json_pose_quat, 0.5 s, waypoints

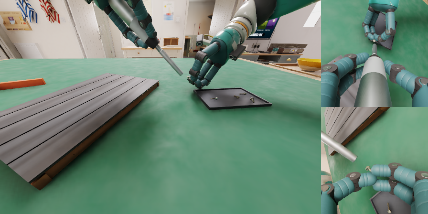R 446 -83 35, -36 67 -65, 58 -39 -72, 0, tips 0 -5 129, 12 4 130, -12 4 129. L 451 25 136, -4 -70 -71, -87 -32 37, 19, tips 0 20 145, 12 -16 147, -12 -16 146. Base. Camera 180 -1 131, 84 -1 -54, -1 -100 0
{"right": {"position": [0.446, -0.083, 0.035], "rotation": [0.415, -0.833, -0.364, 0.033], "gripper": 0.000, "thumb": [0.000, -0.005, 0.129], "index": [0.012, 0.004, 0.130], "middle": [-0.012, 0.004, 0.129]}, "left": {"position": [0.451, 0.025, 0.136], "rotation": [0.339, 0.794, -0.474, 0.175], "gripper": 0.019, "thumb": [0.000, 0.020, 0.145], "index": [0.012, -0.016, 0.147], "middle": [-0.012, -0.016, 0.146]}, "base": [0.000, 0.000, 0.000]}

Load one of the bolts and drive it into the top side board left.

{"right": {"position": [0.445, -0.081, 0.039], "rotation": [0.415, -0.833, -0.364, 0.032], "thumb": [0.000, -0.004, 0.128], "index": [0.012, 0.003, 0.129]}, "left": {"position": [0.452, 0.025, 0.140], "rotation": [0.338, 0.794, -0.474, 0.178], "gripper": 0.004, "thumb": [0.000, -0.007, 0.132], "index": [0.012, 0.005, 0.137], "middle": [-0.012, 0.010, 0.132]}}
